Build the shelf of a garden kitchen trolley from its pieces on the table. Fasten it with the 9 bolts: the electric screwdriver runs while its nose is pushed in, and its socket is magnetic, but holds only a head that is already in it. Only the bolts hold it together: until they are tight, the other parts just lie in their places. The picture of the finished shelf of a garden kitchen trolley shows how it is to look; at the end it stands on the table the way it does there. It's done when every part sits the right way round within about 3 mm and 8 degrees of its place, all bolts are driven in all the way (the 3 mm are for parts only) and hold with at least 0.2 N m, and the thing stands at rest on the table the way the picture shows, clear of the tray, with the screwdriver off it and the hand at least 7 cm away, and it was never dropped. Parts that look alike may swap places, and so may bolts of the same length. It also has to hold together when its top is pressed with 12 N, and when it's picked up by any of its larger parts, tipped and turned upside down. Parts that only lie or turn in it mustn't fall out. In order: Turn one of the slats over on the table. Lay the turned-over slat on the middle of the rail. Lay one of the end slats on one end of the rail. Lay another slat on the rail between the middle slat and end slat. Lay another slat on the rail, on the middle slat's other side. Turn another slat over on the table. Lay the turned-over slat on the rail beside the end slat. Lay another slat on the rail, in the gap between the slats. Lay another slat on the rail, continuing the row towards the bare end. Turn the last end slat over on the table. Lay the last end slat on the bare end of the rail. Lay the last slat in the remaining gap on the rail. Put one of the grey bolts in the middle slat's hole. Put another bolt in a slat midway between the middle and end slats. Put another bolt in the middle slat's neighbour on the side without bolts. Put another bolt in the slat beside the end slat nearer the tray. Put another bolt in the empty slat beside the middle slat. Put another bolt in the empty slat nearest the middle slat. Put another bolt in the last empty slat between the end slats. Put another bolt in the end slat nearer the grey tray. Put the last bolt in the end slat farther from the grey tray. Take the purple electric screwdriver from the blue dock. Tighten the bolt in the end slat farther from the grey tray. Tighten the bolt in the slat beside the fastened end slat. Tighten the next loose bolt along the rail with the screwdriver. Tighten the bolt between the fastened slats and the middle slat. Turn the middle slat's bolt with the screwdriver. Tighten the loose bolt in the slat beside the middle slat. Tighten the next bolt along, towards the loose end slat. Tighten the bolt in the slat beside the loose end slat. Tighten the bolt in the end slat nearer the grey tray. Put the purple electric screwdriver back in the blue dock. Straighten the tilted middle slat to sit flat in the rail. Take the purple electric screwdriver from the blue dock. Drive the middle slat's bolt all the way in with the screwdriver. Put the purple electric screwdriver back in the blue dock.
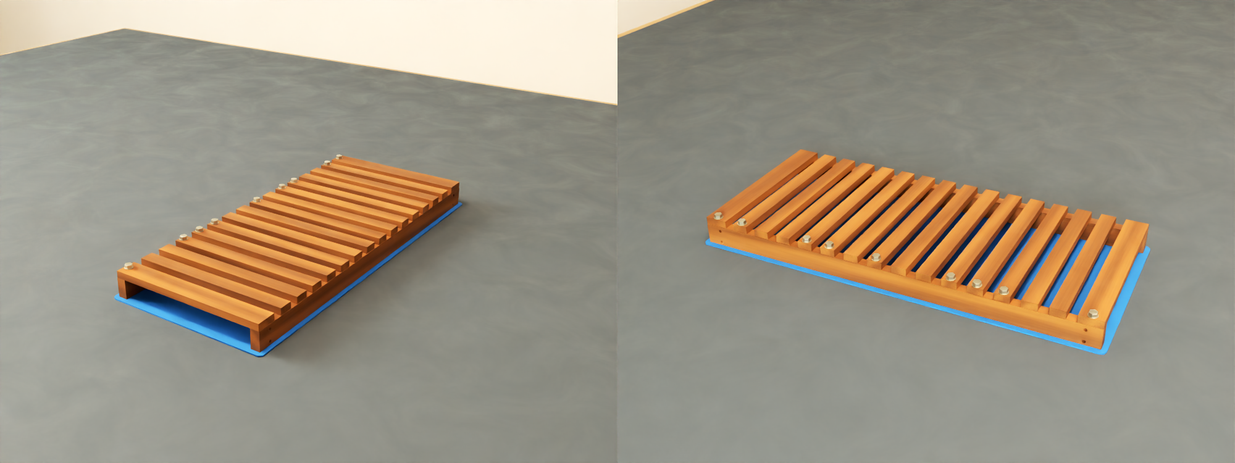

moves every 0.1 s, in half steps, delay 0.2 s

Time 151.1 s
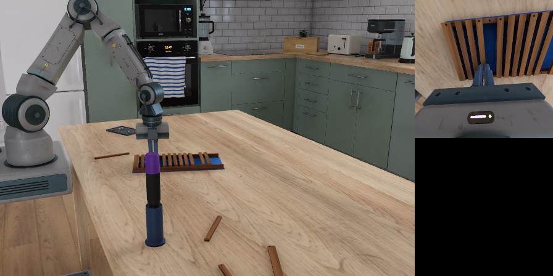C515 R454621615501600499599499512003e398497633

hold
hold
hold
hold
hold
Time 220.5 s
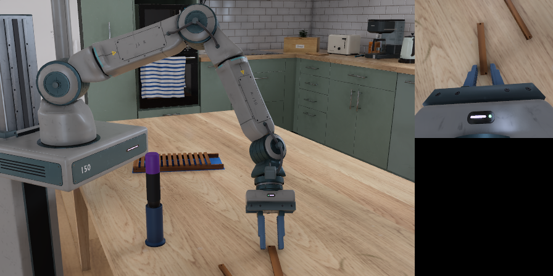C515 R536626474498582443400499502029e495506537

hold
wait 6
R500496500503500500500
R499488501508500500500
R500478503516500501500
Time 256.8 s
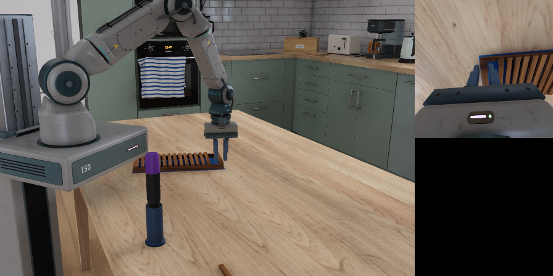C515 R511620617499600500401499488021e477490580

hold
R499500499
R500502497
R500506500
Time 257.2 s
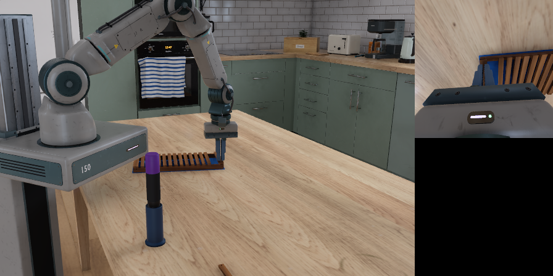C515 R510620617499600500401499488003e477490580

R500508500
R500510500
R500508500
hold
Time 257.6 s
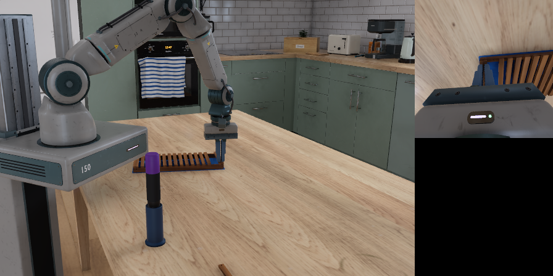C515 R511621617499600500401499488004e477491580

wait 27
R500506500
R500502500500500500504
R499498507
R498492517500500500508
R495488534
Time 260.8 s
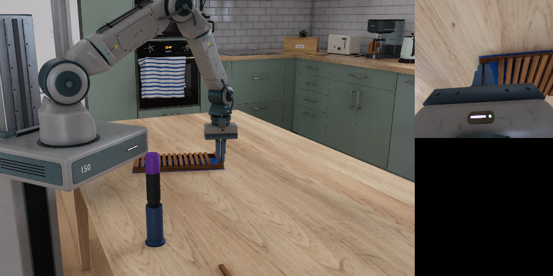C515 R511621617499600500401499488005e477491581

R494488547501500499508
R492492558
R492496564500500500507
R492498564
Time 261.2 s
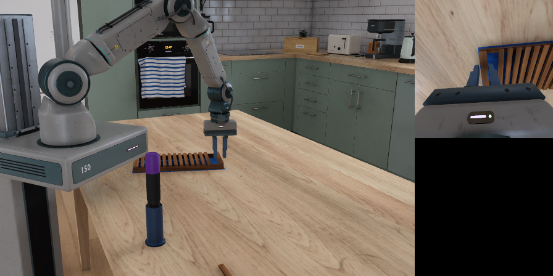C515 R510619625499600500401500488020e475492585

R493498557
R494498541
R496498527
R499498516
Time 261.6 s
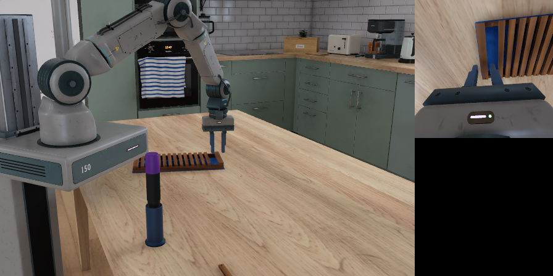C515 R508619638499600500401499488027e473496591

R497500506500500500505
R500500500
hold
R501500499500500500497
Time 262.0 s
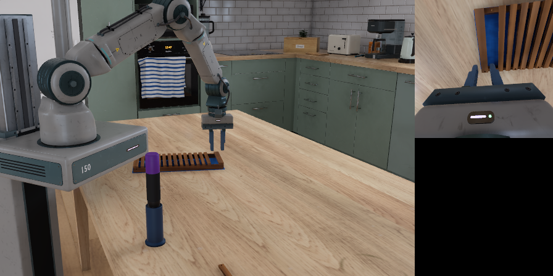C515 R508619641499600500401499488032e473496592

hold
hold
hold
hold
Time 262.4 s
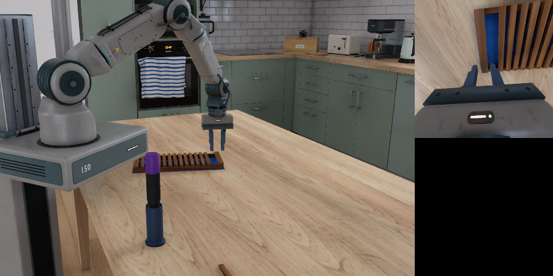C515 R508619640499600500401499488029e473496592

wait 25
R500500494
R500500486501500501503
R502500472
R505500457500500500494
R507502449e502482480
R506502448
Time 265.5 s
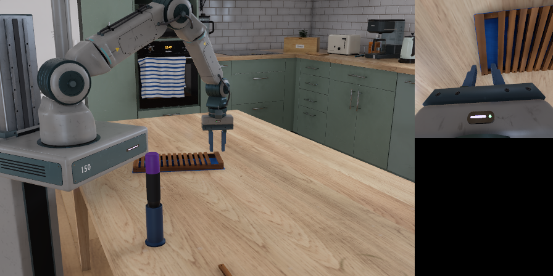C515 R508619636499600501401499488032e474494589

R506502448
R506502448500500500497
R507502452500500500507
R506504456
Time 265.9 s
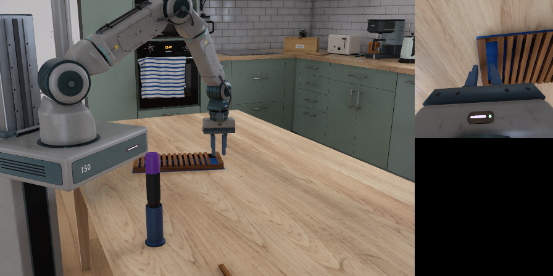C515 R510619625499600500401499488023e475491584

R503506467
R504508482
R501510493
R501508499
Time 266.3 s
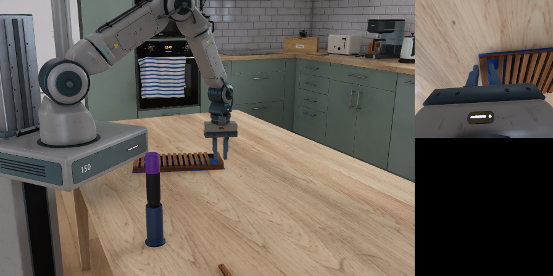C515 R510620617499600500401499488023e477490580

R500504500
hold
hold
hold
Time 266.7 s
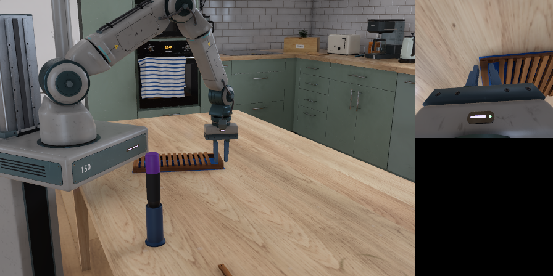C515 R511622617499600500401499488023e477491580

hold
R500500500500500500491
hold
hold
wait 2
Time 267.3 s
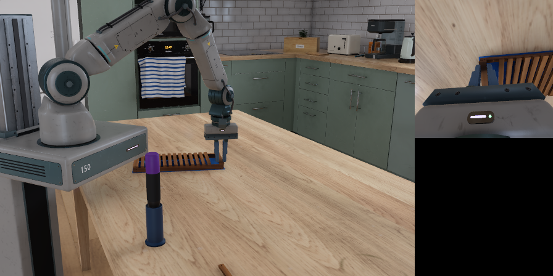C515 R511622617499600500401499488014e477491580

R500500500 B500500500
hold
hold
hold
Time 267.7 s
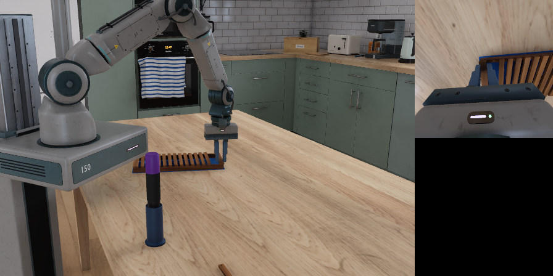C515 R511622617499600500401499488014e477491580

hold
hold
hold
hold
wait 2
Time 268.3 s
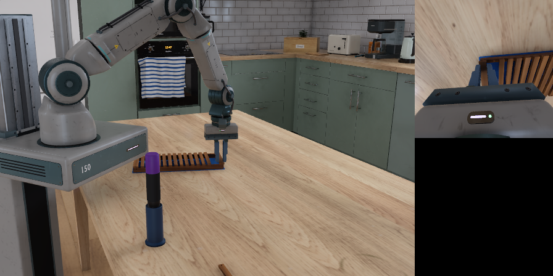C515 R511622617499600500401499488014e477491580

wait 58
R500500500500500500511
hold
R500498500
hold
hold
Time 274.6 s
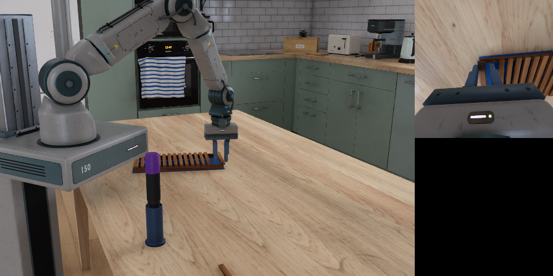C515 R511622617499600500401499488025e477491580

R499500501
R499502507501500501500
R499506507
R499508504
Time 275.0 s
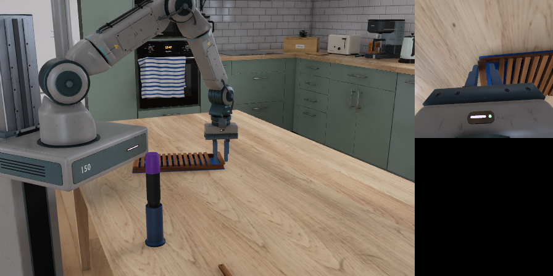C515 R511621617499600500401499488025e477491581

R499504501
hold
hold
hold
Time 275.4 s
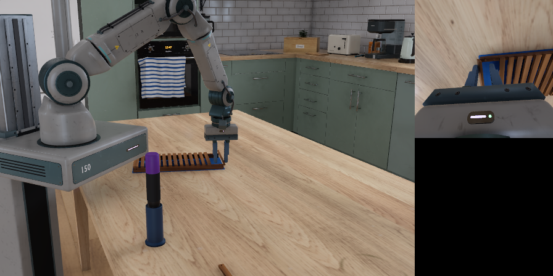C515 R511623618498600501401499488025e478492581

hold
R499500499500500500488
hold
hold
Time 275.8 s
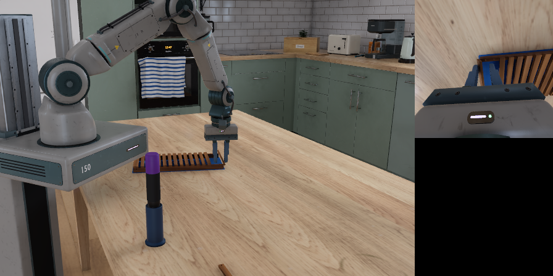C515 R511622618499600501401499488025e478492581

hold
hold
hold
hold
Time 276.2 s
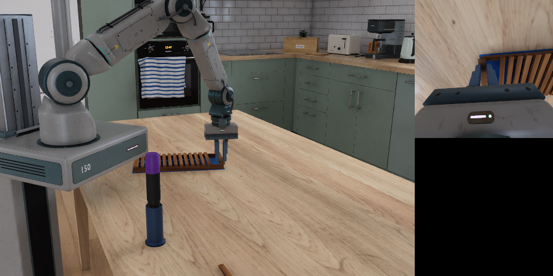C515 R511622618499600501401499488014e477491581

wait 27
R497504500
R497500500
R497496500
R499490501
hold
R500496500500500500517
R503498500
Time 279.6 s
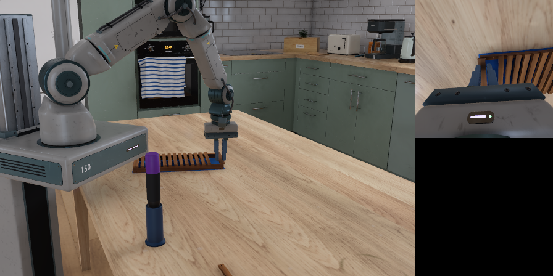C515 R510620618499600501401499488013e477490580

R504498501
hold
R503500500
hold
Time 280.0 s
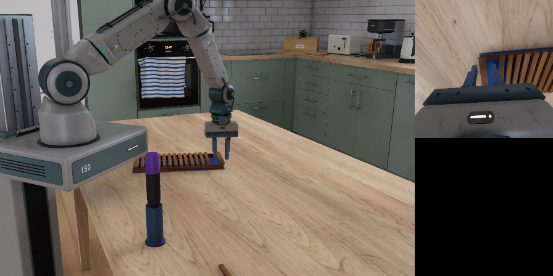C515 R511620619499600501401499488030e477491580

hold
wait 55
R500502500
R500506503
R500510503
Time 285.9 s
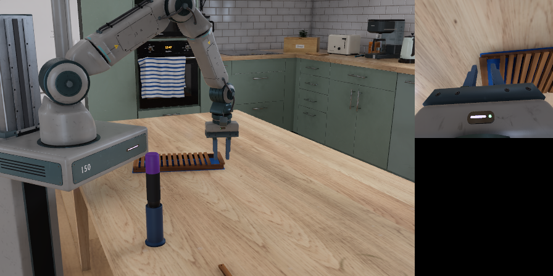C515 R511620619499600501401499488030e477491580

R500510503
R499508501
R499506501
hold
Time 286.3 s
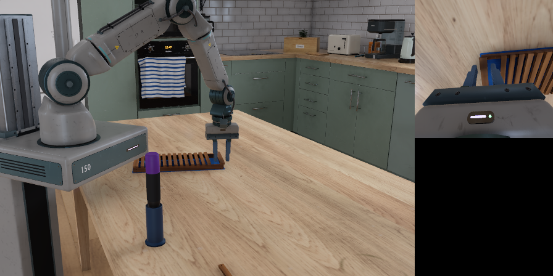C515 R511622619499600501401499488030e478492581

hold
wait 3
R500500500500500500483
hold
hold
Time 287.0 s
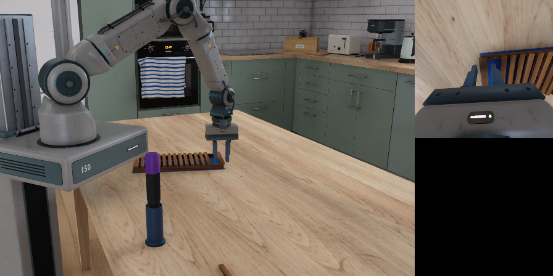C515 R511623619499600501401499488028e478493581

R499500499
hold
hold
hold
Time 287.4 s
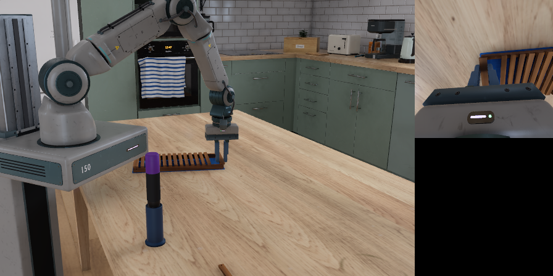C515 R511623619499600501401499488017e478493581

hold
hold
hold
hold
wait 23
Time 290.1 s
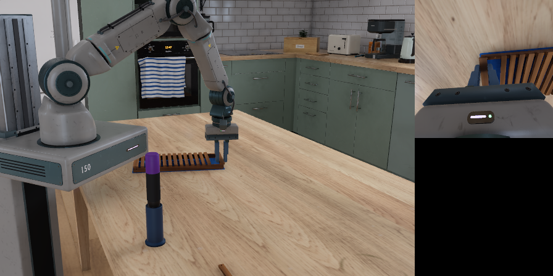C515 R511623619499600501401499488017e478493581

R500498500
R500496500
R500496500
hold
R499498499
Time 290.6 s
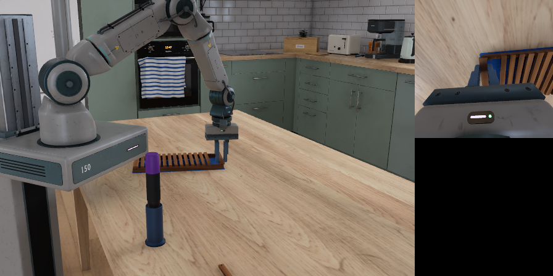C515 R511622619499600501401499488017e478492581

R497498500
R494498500
hold
R497500500
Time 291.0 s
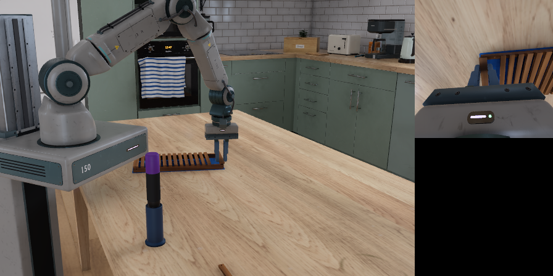C515 R511622619499600501401499488017e477492581

R500502500
hold
R500502500
hold
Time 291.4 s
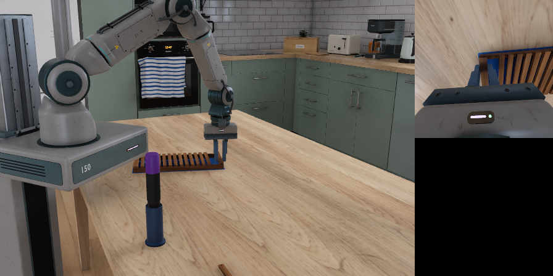C515 R510622619499600501401499488017e477492582

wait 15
R499500499
R497502497
hold
R499504499
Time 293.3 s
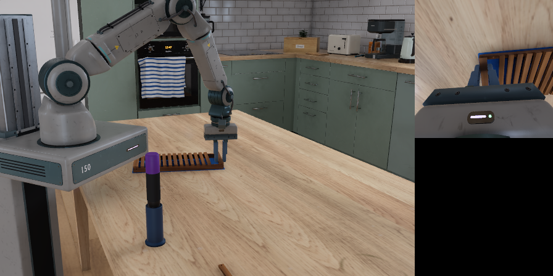C515 R510622619499600501401499488017e477492582

hold
R500506497
hold
hold
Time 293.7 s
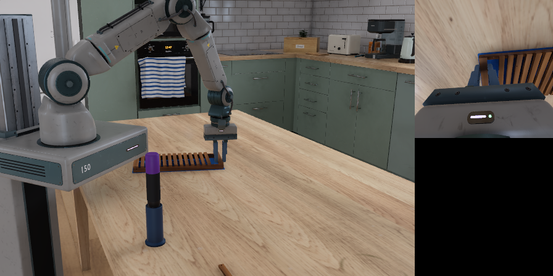C515 R510623619499600501401499488017e477492582

hold
hold
hold
hold
hold
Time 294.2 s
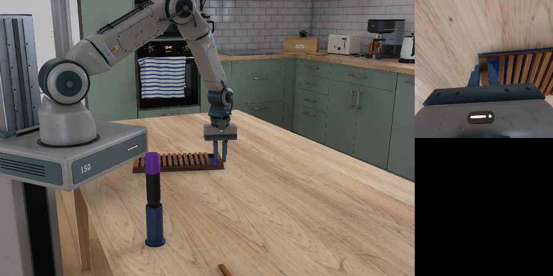C515 R510623619499600501401499488017e478492582

hold
hold
hold
hold
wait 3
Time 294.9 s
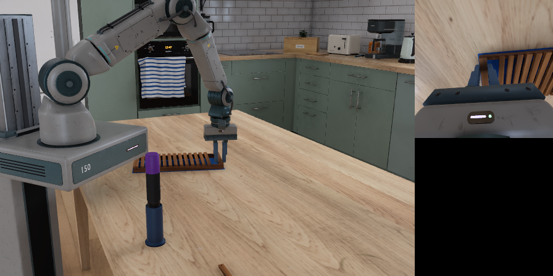C515 R510623619499600501401499488017e478492582

hold
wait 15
R499502499500500500515
R499502499500500500505
hold
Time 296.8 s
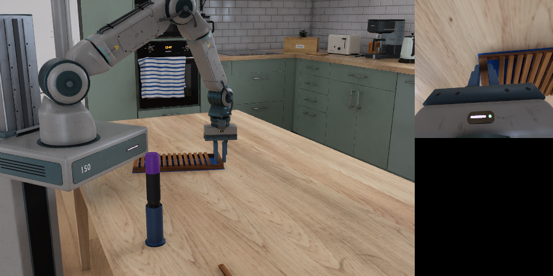C515 R510623619499600501401499488017e477492582

hold
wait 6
R500496500
R501488499
R501482499
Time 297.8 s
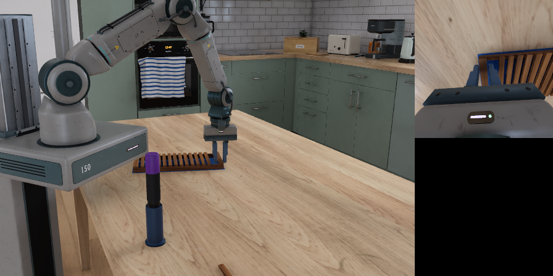C515 R510623619499600501401499488022e477492582

hold
R499496499
R499500499499500501485
hold
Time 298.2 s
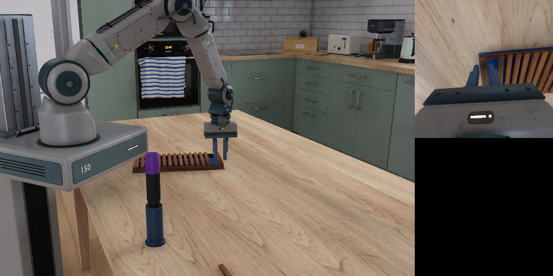C515 R510621619499600501401499488022e477491581

hold
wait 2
R500502500
R500506500
R500508500
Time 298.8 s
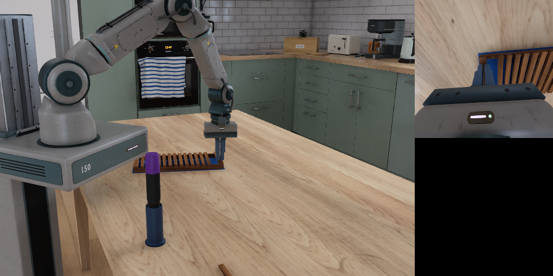C515 R510621619498600500401498488003e477491581

R501508499
R501506499
hold
hold
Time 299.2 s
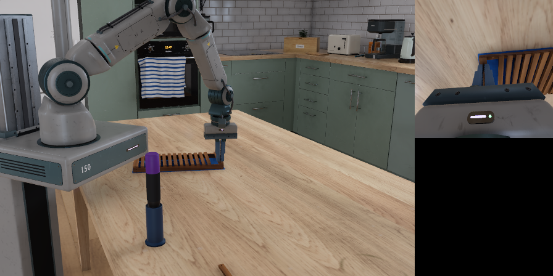C515 R510622619498600500401498488003e477492581

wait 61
R501504499
R500498500
R500490497
R500476492
R499466477
R500464456500498500500
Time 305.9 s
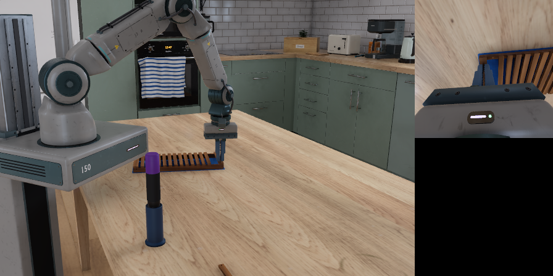C515 R510620618498600500401498488003e477490580

R503468433501496501505
R502474411
R503478398500498500503
R503482395500496500500
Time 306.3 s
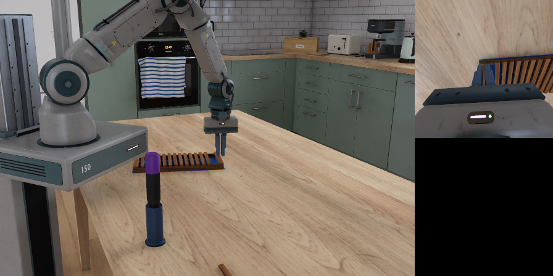C515 R510613608498600501401498486007e476482570

R503484395500496500503
R502484394500496500500
R500482395500496500503
R500482395500496500500
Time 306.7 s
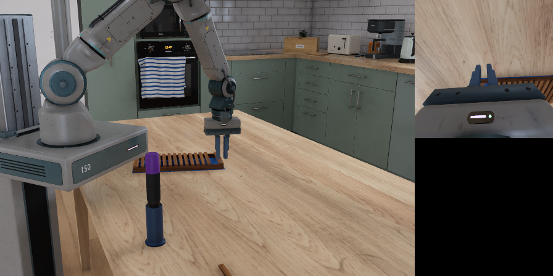C515 R511609585498600501401499484013e475476555

R503484392500496500504
R501486391499496501500
R500490392499494501503
R502492394
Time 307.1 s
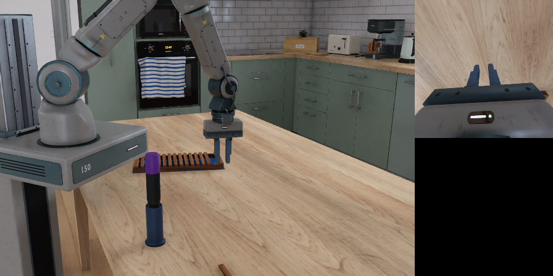C515 R511606563499600501402499481020e472471539

R503496392500496500504
R501498391500496500500
R500502390500494500503e487502438
R503502390499494499500
